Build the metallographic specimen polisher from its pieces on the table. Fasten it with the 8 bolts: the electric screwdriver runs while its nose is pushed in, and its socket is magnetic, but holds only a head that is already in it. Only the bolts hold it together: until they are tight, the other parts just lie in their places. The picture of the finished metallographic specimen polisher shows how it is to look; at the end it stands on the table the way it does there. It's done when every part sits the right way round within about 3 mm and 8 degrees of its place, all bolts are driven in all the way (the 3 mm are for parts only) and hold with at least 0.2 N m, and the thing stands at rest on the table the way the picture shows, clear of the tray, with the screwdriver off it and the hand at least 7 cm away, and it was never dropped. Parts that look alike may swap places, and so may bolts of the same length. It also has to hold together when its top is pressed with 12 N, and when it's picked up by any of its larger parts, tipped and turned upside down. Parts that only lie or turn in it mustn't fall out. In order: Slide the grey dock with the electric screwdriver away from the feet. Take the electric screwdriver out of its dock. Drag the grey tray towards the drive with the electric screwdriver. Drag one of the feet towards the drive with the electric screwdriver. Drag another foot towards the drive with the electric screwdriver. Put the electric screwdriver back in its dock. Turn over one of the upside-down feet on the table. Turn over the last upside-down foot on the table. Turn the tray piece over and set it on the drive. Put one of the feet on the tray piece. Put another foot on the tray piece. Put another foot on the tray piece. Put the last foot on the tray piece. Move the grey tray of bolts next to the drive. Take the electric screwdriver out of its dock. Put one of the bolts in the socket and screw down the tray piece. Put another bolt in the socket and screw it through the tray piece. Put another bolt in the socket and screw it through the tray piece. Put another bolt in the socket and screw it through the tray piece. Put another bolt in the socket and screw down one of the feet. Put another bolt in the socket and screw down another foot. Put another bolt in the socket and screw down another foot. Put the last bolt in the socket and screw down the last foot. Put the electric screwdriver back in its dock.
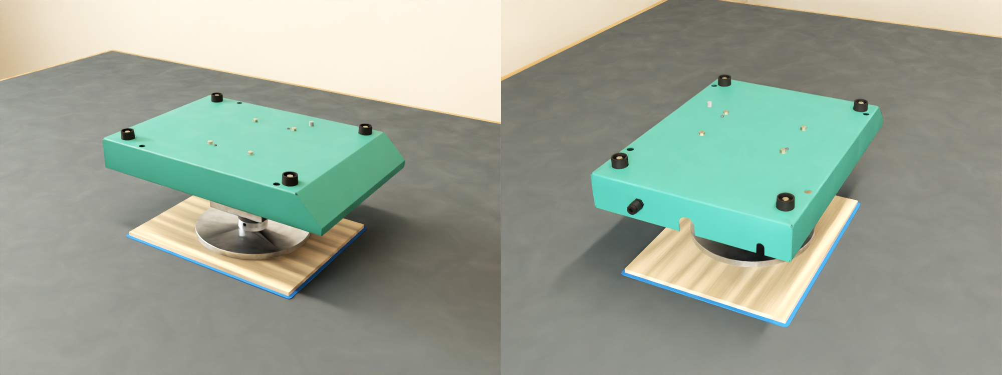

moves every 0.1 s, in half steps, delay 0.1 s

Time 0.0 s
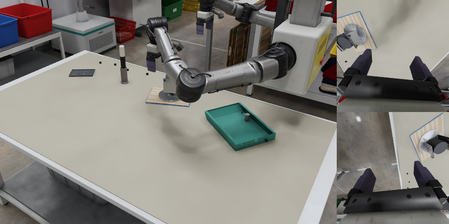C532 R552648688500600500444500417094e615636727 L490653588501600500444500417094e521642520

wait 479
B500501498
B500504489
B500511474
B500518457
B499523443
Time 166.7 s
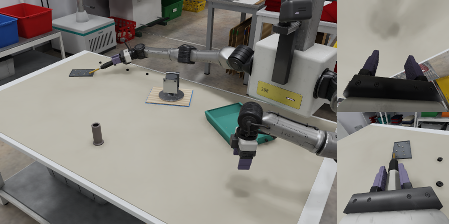C532 R416704722405525484484500599028e528680686 L561687466496600500502500400064e641660448

R499510498
hold
hold
hold
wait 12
R499500503
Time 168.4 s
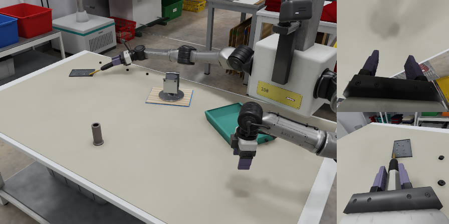C532 R416706722405525484484500599028e528682685 L561687466496600500502500400064e641660448

R501502502
hold
R500500500
hold
hold
hold
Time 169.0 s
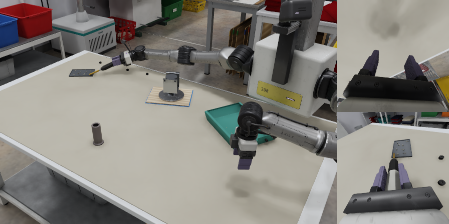C532 R416706722404525484484500599028e528682685 L561687466496600500502500400064e641660448

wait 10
R499500496
R497500491
R497500486
R498500482
R498500475
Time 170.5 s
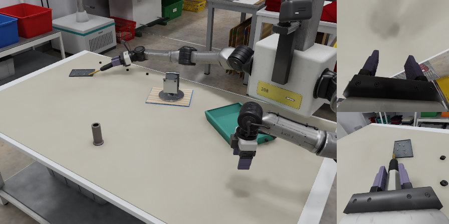C532 R415706720404524486485499599028e530683686 L561687466496600500502500400064e641660448

R498500469497498499500
R498500465497500499500
R499502460498502501500
R498504458496504501500
R494504453494504502500
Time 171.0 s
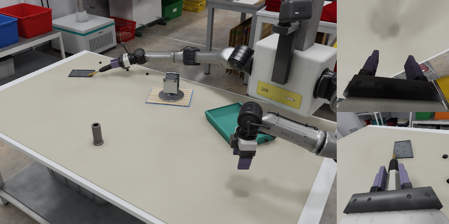C532 R415706714403522494493498600028e536685690 L561687467496600500502501400064e641660448

R492502452496504501500
R489502451496504501500
R491502455496504501500
R491502456496504499500
R493502460496504499500
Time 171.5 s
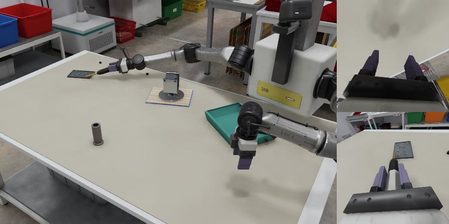C532 R413708705402519506506498600028e538681693 L561687467496600500502500400064e641660448

R493502462496500499500
R495502468496500501500
R496502476498502501500
R493500479498498501500
R492500482497496499500
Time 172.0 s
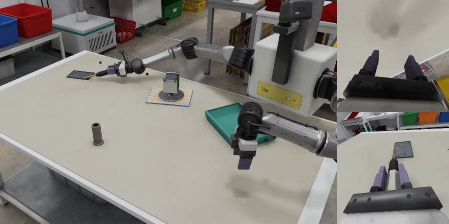C532 R412708699402518512512499599028e535673693 L562687467496600500502500400064e641660448

R495498485
hold
R500498494497494499500
R502498499e503498503
R506500504
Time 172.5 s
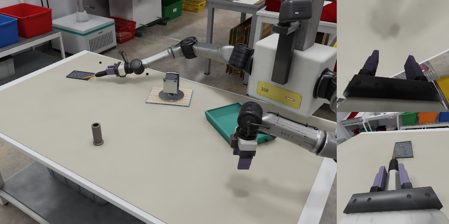C532 R412709698402518513513500599028e534672692 L561687467496600500502500400064e641660448

R507498508
R509498514
R508500518
R508498516
R506496513
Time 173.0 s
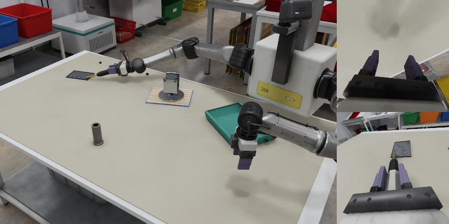C532 R414708701402518511511500599028e536673694 L561687466496600500502500400064e641660448

R505486509
R502470506
R499460503
R498466501e499468504
R499476498
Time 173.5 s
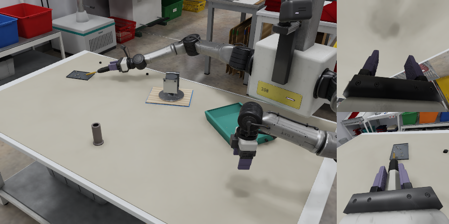C532 R415703703402519511511500599028e538669696 L561687466496600500502500400064e641660448

R499490498501500502500
hold
hold
hold
hold
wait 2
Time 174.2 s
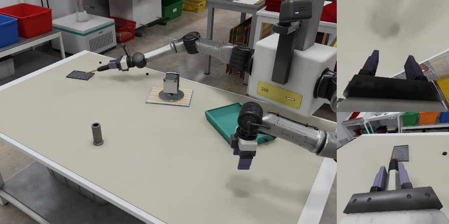C532 R415701702402518511511500599028e538666696 L561687466496600500502500400064e641660448

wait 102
R500494500
R498486501
R498482501
R499480498e498478501
R499482498501500502500
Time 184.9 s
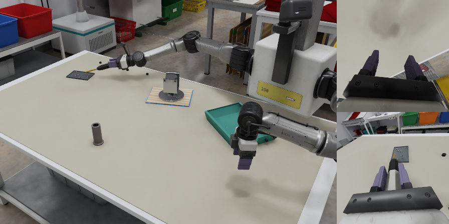C532 R415699703402518511511500599028e538665696 L561687466496600500502500400064e641660448

hold
R500496500
hold
hold
hold
hold
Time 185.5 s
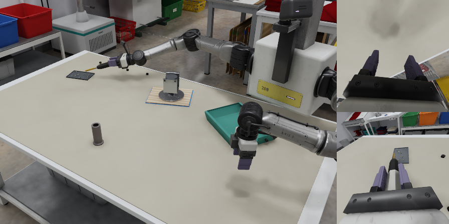C532 R415697702402518511511500599028e537662696 L562687466496600500502500400064e641660448

hold
B502501500
B511502500
B526504500
B540507499
B549509499
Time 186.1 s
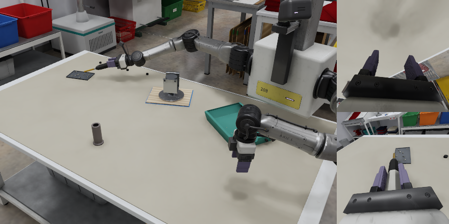C532 R412697698402518511511499599028e535662692 L558688462496600501502501400064e639660444

B548508499
B540506500
B523504500
hold
hold
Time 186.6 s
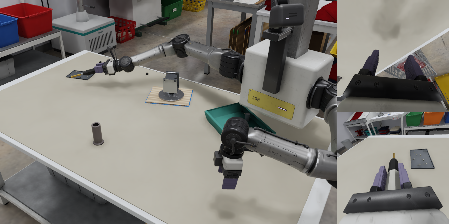C532 R399697679402518511512500599028e523662674 L545687443496600500501500400064e626660426

hold
hold
hold
hold
hold
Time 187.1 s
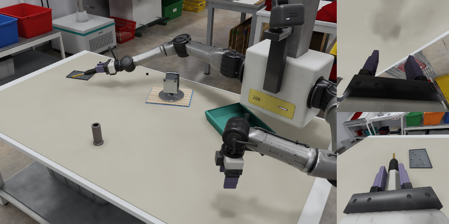C532 R400697681402518511511500599028e523662675 L546687445496600500501500400064e626660426

hold
hold
hold
hold
hold
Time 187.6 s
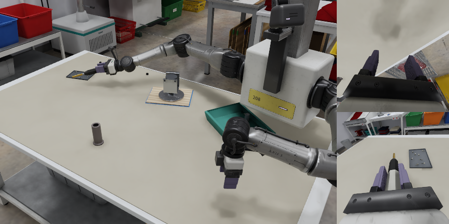C532 R400697681402518511511500599028e523662675 L546687445496600500501500400064e626660426

hold
hold
hold
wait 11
R500492500511498500500
R499482498521496499500
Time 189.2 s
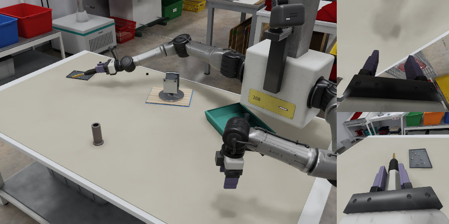C532 R400697681402518511511500599028e523662675 L547687445496600500501500400064e626660426

R500468494537494498500
R499456490554492496500
R498444488569490493500
R498436488580488491500
R499432490588486491500
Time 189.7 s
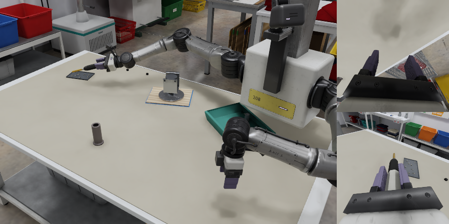C532 R400688679402517512505461592028e523652675 L547687445496600500501500400064e626660426

R497432492594484491500
R499436496596484490500
R501442502596484490500
R500444506595484488500
R500442511595486488500
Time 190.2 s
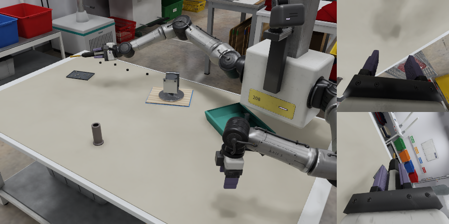C532 R400672677402516513489406531028e522635672 L546687445496600500501500400064e626660426

R499442515596486490500
R500442519595486488500
R502440525595486488500
R504434528595486488500
R502432531595486486500
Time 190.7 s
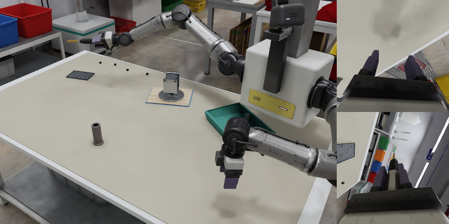C532 R401657681402515513480418446028e521619665 L547687445496600500501500400064e626660426

R502432535593486487500
R501440534583486488500
R501448534573490491500
R502456531565490492500
R501470534573488491500e498502501
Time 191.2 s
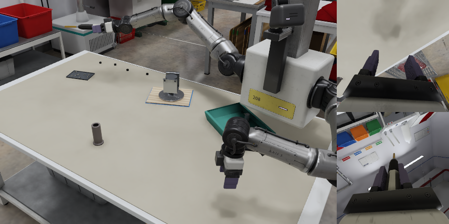C532 R401642690402516513484485402028e523613662 L547687445496600500501500400064e626660426

R501488540585486489500
R499516540595486486500e481514494
R497540539595486486500e488538513
R498560537592484485500
R499562534595484486500
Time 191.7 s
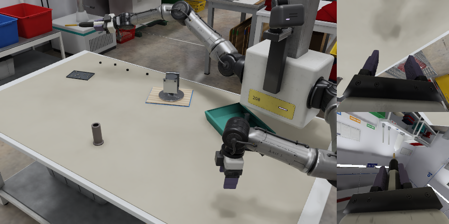C532 R402643699402517513499559419028e521616662 L546687445496600500501500400064e626660426

R497564528595484486500
R493560523595484486500
R495556521595482486500
R495554517592482485500
R493556511594482484500
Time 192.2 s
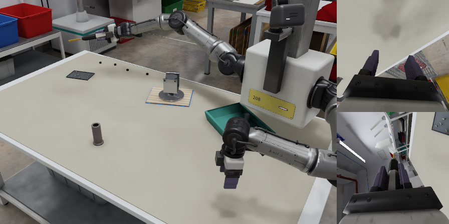C532 R401659706403519513518598494028e517629666 L547687445496600500501500400064e626660426

R489560506594480484500
R487564498594480484500
R487564494594480484500
R486564490590480486500
R487564488586480485500
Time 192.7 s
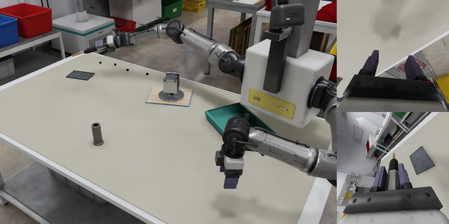C532 R399676707403522513524564573028e514642667 L546687445496600500501500400064e626660426

R487558488574482487500
R490550491560484490500
R494546496544490493500
R499546498528494495500
R500544500514496497500
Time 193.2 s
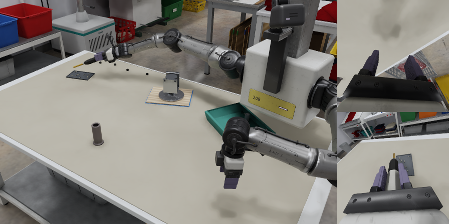C532 R396691704404525513515507599028e510652665 L546687445496600500501500400064e626660426

R501536502
R498522501
R498506501
hold
hold
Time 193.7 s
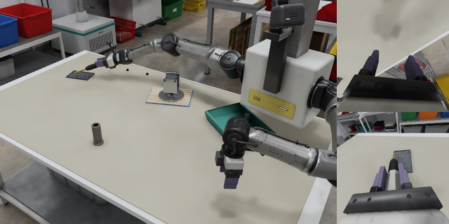C532 R396699704404525513513500599028e508657663 L547687445496600500501500400064e626660426

hold
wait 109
R499506503
R499516504502502499500
R499520503
R499518503
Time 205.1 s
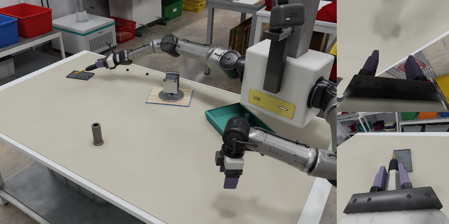C532 R396701704404526513514500599028e507658662 L546687445496600500501500400064e626660426

R498516501
R499514503
R499510503
R498510501
R498506501
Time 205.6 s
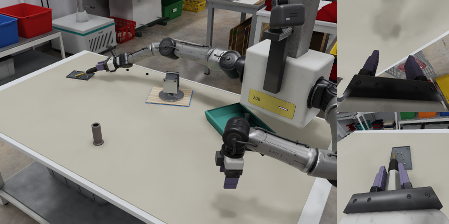C532 R396705705404526514514500599028e505661660 L547687445496600500501500400064e626660426

R500504500
hold
hold
hold
hold
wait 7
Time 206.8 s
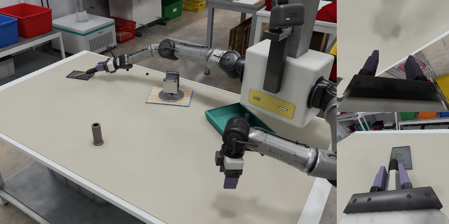C532 R396706705404524514514500599028e505662659 L546687445496600500501500400064e626660426

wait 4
R501502497
R501502491
R501502485
R499502479
R498502477499498498500
R498502477
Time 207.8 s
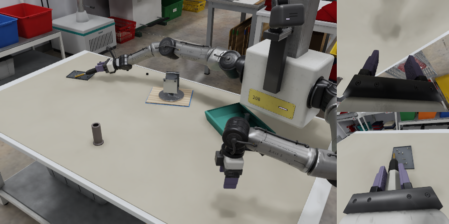C532 R396706702404524515515499599028e506660660 L546687445496600500501500400064e626660426

R499500473499492498500
R500500468497488499500
R500502462496484499500
R499504460496486499500
R500504462497486499500
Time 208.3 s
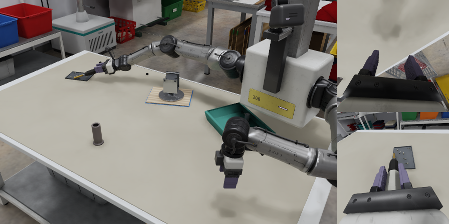C532 R395706698404524512512498599028e507659661 L546687445496600500501501400064e626660426

R500504462497484499500
R501504461497482497500
R502504463497484497500
R502504463497484499500
R504504463497482499500
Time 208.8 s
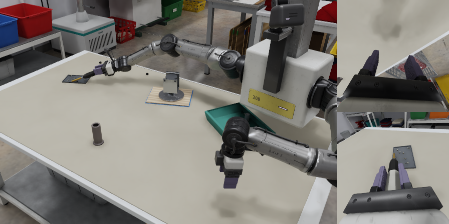C532 R394706691403525503503498600028e507657662 L546687445496600500501500400064e626660426

R503504461497480499500
R504502463497482499500
R504502463497484497500
R506502464497482497500
R506504464497482499500
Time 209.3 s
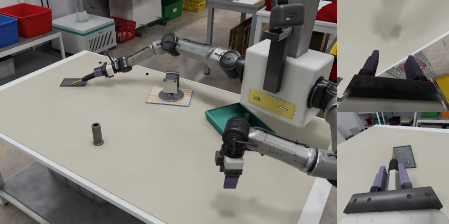C532 R395706684403525492492498600028e508656663 L546687445496600500501500400064e626660426

R506504464497482499500
R507504466497484499500
R507504466497482499500
R507504466497482499500
R508504463497482497500
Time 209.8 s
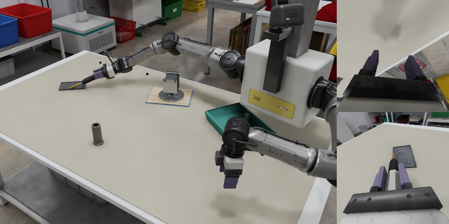C532 R396706677405524481480498598028e508655663 L546687445496600500501500400064e626660426

R508504463497482497500
R509504465499482498500
R511504464499482498500
R512504466497482497500
R512504466497482497500
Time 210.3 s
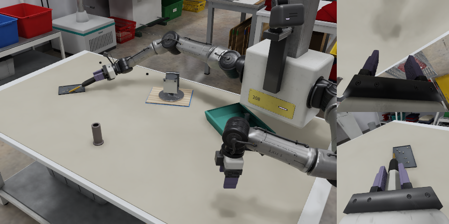C532 R397706670407524471470498595028e509654664 L546687445496600500501500400064e626660426

R512504466499482496500
R512502466499482498500
R514504468497482499500
R514504468497482497500
R515504469499482496500
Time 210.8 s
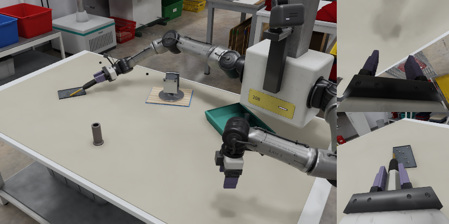C532 R400706664411524460459498591028e509653664 L546687445496600500501500400064e626660426

R515504469499482496500
R517504471499482498500
R519504470499482496500
R520504472499482496500
R520504472499482496500
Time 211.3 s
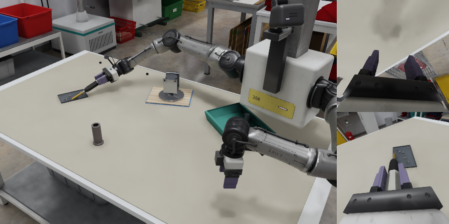C532 R403706658416525451449498586028e510652665 L546687445496600500501500400064e626660426

R520504472499482496500
R522504471499482496500
R524504471499482496500
R524504472499482496500
R522502473499482496500
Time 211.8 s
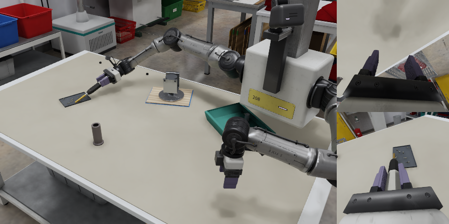C532 R407706652423525442439498580028e511651666 L546687445496600500501500400064e626660426

R521502474499482498500
R522502473499482498500
R523504475499482496500
R523504475499482496500
R524504477499482496500
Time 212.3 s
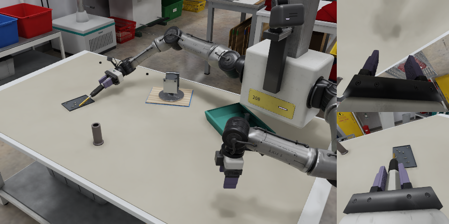C532 R412706647430525433431498572028e512649666 L546687445496600500501500400064e626660426

R524504477499482496500
R524504479499482496500
R526504478499482498500
R526504478499482496500
R525504481499484496500
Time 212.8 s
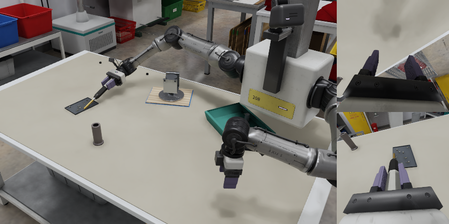C532 R417706642438525426423498564028e513648667 L546687445496600500501500400064e626660426

R523504481501484496500
R521502482501484497500
R521502482501484496500
R522504484499486496500
R518504485499488496500
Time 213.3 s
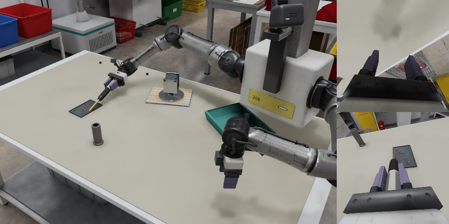C532 R421706639445525420417498556028e513647667 L546687445496600500501500400064e626660426

R515504488
R511502490501490496500
R512502492
R512504492499490496500
hold
